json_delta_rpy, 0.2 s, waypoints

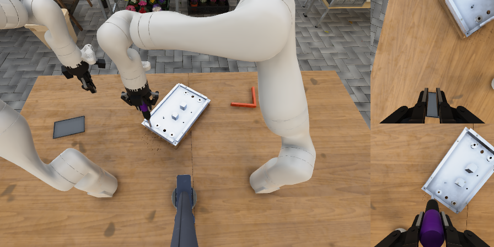R 311 149 229, 2 1 -100, 0 -100 -1, 31. L 421 379 220, 0 0 -100, -94 -34 0, 15. Camera -94 -2 808, 49 -1 -87, -2 -100 0

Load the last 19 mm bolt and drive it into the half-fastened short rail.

{"right": {"position": {"x": 0.1, "y": 0.0, "z": -6.1}, "rotation": {"roll": 0.0, "pitch": 0.2, "yaw": 0.0}, "grip": 0.01}}
